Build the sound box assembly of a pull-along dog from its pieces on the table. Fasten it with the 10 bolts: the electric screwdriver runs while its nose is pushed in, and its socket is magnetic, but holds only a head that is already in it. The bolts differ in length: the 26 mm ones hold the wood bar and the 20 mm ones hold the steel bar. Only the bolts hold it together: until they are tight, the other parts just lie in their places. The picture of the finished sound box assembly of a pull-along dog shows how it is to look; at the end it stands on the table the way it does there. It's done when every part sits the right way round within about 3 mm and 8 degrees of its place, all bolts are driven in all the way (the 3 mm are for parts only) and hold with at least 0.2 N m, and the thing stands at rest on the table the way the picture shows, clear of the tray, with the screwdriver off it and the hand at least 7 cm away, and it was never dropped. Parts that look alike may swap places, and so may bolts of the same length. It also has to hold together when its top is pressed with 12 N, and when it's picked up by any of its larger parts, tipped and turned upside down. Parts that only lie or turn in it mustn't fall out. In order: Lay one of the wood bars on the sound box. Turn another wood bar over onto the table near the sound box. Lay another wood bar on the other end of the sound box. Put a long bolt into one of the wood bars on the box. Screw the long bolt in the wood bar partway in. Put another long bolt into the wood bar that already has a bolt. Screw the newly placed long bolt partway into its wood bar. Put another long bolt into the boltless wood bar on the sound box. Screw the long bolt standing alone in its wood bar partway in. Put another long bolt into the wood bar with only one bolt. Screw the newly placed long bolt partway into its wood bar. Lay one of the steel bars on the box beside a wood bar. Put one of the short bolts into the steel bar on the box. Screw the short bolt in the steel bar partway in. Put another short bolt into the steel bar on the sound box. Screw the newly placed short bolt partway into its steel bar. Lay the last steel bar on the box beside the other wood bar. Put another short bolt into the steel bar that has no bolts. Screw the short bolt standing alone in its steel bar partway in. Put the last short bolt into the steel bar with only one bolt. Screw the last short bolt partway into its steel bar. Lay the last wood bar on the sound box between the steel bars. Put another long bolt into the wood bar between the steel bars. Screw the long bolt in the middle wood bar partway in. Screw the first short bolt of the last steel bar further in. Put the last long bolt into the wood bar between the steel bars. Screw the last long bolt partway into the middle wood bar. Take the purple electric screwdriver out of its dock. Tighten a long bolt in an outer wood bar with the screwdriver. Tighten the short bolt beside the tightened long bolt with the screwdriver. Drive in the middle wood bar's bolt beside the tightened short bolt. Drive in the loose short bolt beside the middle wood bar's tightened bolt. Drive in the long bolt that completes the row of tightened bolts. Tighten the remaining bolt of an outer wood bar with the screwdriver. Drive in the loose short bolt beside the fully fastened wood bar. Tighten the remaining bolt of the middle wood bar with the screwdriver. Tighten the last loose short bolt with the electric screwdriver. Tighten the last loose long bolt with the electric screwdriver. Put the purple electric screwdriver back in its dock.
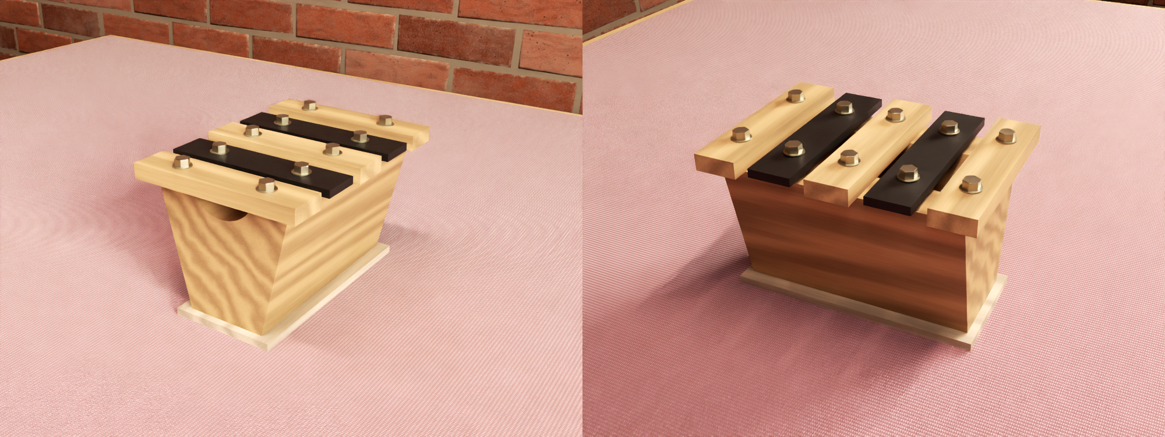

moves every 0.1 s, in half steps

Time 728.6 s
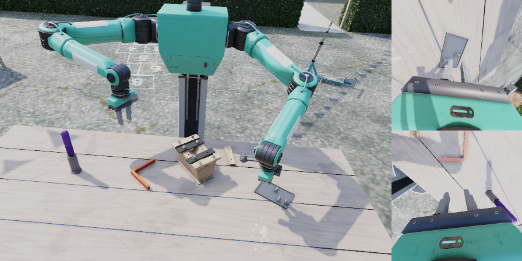C537 R432666487500600500444500417037e355592537 L585697439528589535536456582020e615621497

L537520487484434468500
L536522491484434468500
L536524493482436468500
L538528491482436466500
L537528489484434466500
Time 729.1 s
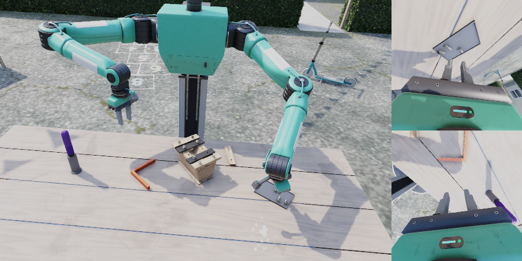C537 R432665487500600500444500417037e355592537 L595704435531586540468470590020e610625496

L535526488484434468500
L532524490483440470500
L530520493485448473500
L523518496488458477500
L515522497491470484500
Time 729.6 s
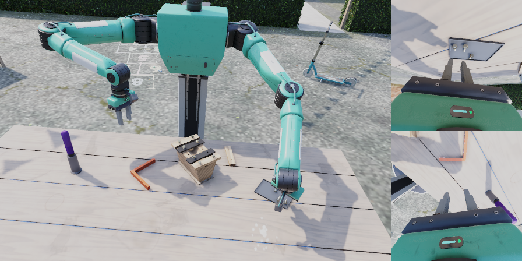C537 R432665487500600500444500417037e355592537 L603711432531583546422495562020e601630493

L509528498494482491500
L502528498e455522489
L500522500
L500510502500500500500
hold
